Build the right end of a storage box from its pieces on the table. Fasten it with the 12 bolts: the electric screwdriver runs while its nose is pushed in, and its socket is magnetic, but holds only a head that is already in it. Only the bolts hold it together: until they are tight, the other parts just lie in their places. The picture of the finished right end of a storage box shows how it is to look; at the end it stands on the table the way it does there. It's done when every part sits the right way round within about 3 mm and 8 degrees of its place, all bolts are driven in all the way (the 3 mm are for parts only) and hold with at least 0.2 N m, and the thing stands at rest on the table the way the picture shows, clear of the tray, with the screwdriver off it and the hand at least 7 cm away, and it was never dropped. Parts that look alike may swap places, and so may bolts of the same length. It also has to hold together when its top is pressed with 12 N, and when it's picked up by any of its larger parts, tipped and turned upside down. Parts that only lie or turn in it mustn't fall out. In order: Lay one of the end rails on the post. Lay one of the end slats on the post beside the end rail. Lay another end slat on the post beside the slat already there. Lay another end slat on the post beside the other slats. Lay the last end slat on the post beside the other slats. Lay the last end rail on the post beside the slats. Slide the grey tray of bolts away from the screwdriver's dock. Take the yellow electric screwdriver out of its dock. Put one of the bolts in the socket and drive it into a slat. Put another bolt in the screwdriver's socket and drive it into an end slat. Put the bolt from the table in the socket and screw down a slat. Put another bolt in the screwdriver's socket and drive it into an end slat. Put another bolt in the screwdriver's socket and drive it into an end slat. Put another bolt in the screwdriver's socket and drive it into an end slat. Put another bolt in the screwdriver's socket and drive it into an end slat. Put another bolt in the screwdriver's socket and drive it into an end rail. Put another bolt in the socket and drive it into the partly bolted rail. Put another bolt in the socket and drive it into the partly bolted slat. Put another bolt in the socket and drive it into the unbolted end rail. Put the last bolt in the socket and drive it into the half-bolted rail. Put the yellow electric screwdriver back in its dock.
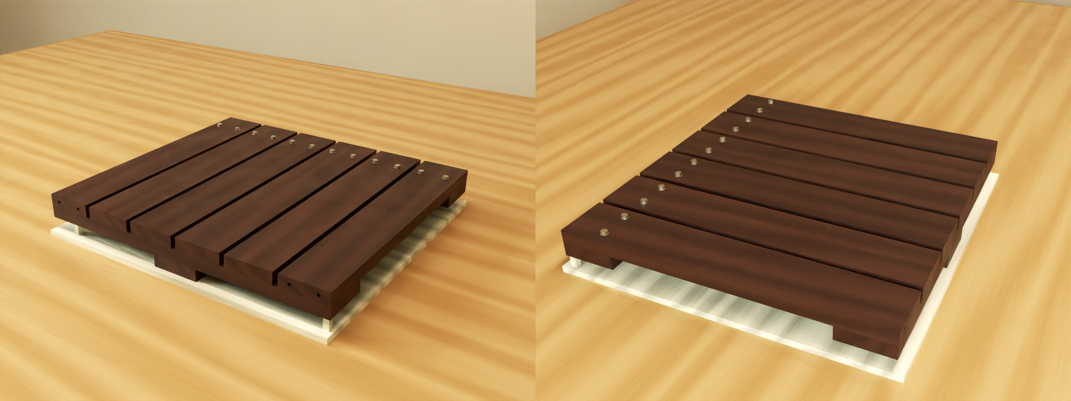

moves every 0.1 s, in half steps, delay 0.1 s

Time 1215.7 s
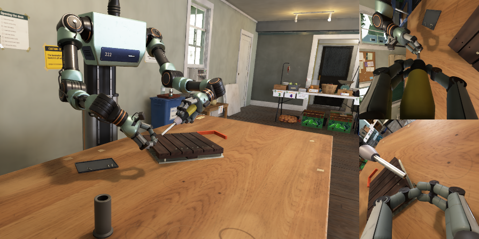C513 R481574484575562524492545411000t500496629i512504630m488503629e385537531 L510554505435547440524588542023t500521645i512481646m488479646e491521600

Rt500506496i500495497
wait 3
Ri500495497m500496498
hold
Ri500494497
Rt500507496
hold
